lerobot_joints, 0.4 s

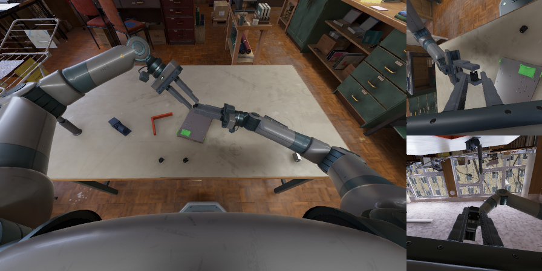R joints 39 40 -63 104 -12 29 80, 556 21 219, 15 97 20, -97 10 24, 28. L joints 76 38 -73 99 -64 71 -125, 564 42 242, -24 -67 -71, -9 74 -67, 31. Torso joints 701. Base. Head -1 56. Camera 126 -1 653, 55 -1 -84, -1 -100 0
{"right_j1.pos": 39.1, "right_j2.pos": 39.6, "right_j3.pos": -63.4, "right_j4.pos": 103.6, "right_j5.pos": -12.4, "right_j6.pos": 29.0, "right_j7.pos": 80.2, "right_grip.pos": 22, "left_j1.pos": 75.7, "left_j2.pos": 38.1, "left_j3.pos": -73.2, "left_j4.pos": 98.8, "left_j5.pos": -64.3, "left_j6.pos": 71.3, "left_j7.pos": -125.0, "left_grip.pos": 25, "t1.pos": 701.2, "forward.pos": 0.0, "left.pos": 0.0, "turn_left.pos": 0.0, "pan.pos": -0.5, "tilt.pos": 56.5}

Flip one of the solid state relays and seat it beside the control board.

{"right_j1.pos": 39.0, "right_j2.pos": 39.6, "right_j3.pos": -63.4, "right_j4.pos": 103.6, "right_j5.pos": -12.4, "right_j6.pos": 29.0, "right_j7.pos": 80.2, "right_grip.pos": 21, "left_j1.pos": 75.5, "left_j2.pos": 37.8, "left_j3.pos": -73.4, "left_j4.pos": 98.8, "left_j5.pos": -64.7, "left_j6.pos": 71.0, "left_j7.pos": -124.9, "left_grip.pos": 22, "t1.pos": 701.3, "forward.pos": 0.1, "left.pos": 0.1, "turn_left.pos": 0.0, "pan.pos": -0.7, "tilt.pos": 56.5}
